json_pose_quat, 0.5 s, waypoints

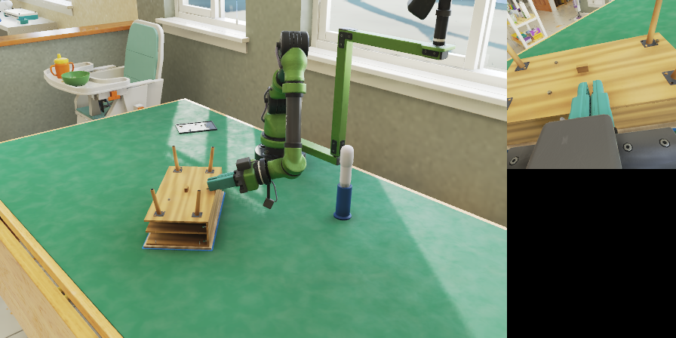R 375 133 94, 69 -67 -28, -70 -72 0, 6. Camera 1105 1139 717, -59 -68 -42, -76 66 0
{"arm": {"position": [0.375, 0.133, 0.094], "rotation": [0.227, 0.740, -0.299, 0.557], "gripper": 0.006}}

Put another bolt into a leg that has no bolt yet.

{"arm": {"position": [0.386, 0.113, 0.138], "rotation": [0.158, 0.773, -0.374, 0.487], "gripper": 0.000}}
